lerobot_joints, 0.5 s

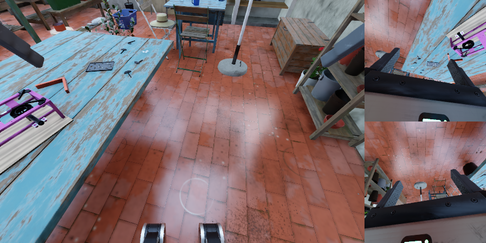R joints 132 79 -92 128 100 -99 49, 358 -311 348, 45 -1 -90, 1 100 -1, 110. L joints 132 79 -92 127 101 -99 49, 358 309 348, 44 0 -90, 0 100 0, 110. Torso joints 360. Base. Head 0 50. Camera 116 0 469, 64 0 -76, 0 -100 0
{"right_j1.pos": 131.6, "right_j2.pos": 79.4, "right_j3.pos": -92.0, "right_j4.pos": 127.5, "right_j5.pos": 100.3, "right_j6.pos": -98.7, "right_j7.pos": 48.9, "right_grip.pos": 100, "left_j1.pos": 131.9, "left_j2.pos": 79.2, "left_j3.pos": -92.3, "left_j4.pos": 127.4, "left_j5.pos": 100.5, "left_j6.pos": -98.8, "left_j7.pos": 49.0, "left_grip.pos": 100, "t1.pos": 360.4, "forward.pos": 0.0, "left.pos": 0.0, "turn_left.pos": 0.0, "pan.pos": -0.1, "tilt.pos": 49.9}

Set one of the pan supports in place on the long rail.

{"right_j1.pos": 131.5, "right_j2.pos": 79.4, "right_j3.pos": -92.0, "right_j4.pos": 127.6, "right_j5.pos": 100.3, "right_j6.pos": -98.7, "right_j7.pos": 48.9, "right_grip.pos": 100, "left_j1.pos": 131.8, "left_j2.pos": 79.2, "left_j3.pos": -92.3, "left_j4.pos": 127.3, "left_j5.pos": 100.5, "left_j6.pos": -98.8, "left_j7.pos": 48.8, "left_grip.pos": 100, "t1.pos": 360.4, "forward.pos": 135.0, "left.pos": 0.0, "turn_left.pos": 0.1, "pan.pos": -0.1, "tilt.pos": 49.9}
